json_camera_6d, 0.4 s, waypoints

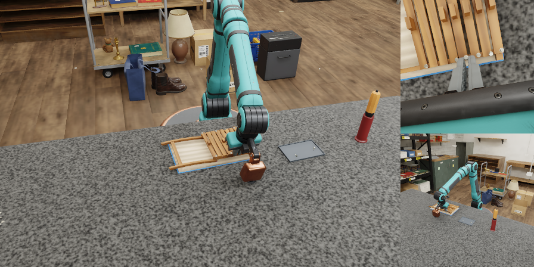R 133 65 1295, -13 48 87, 96 -16 23, 6. Base. Camera 855, 0 -81 -58
{"arm": {"position": [0.133, 0.065, 1.295], "rotation": [-0.246, -0.865, 0.438, 0.961, -0.157, 0.229], "gripper": 0.006}, "base": [0.000, 0.000, 0.000]}

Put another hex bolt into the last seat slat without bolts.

{"arm": {"position": [0.134, 0.066, 1.296], "rotation": [-0.246, -0.865, 0.437, 0.961, -0.158, 0.229], "gripper": 0.000}, "base": [0.000, 0.000, 0.000]}
